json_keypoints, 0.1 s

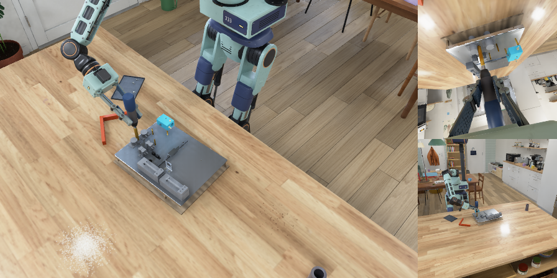R 624 137 923, -9 86 -50, -99 -10 -1, 29. Base. Camera 1016 913 1765, -45 -48 -75, -72 69 0
{"arm": {"points": [634.6, 33.8, 983.1, 648.6, 139.5, 922.9, 599.7, 134.4, 922.5]}, "base": [0.0, 0.0, 0.000]}

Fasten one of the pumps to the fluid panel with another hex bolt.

{"arm": {"points": [635.3, 32.2, 981.6, 634.2, 136.6, 921.7, 614.3, 134.5, 921.7]}, "base": [0.0, 0.2, 0.000]}
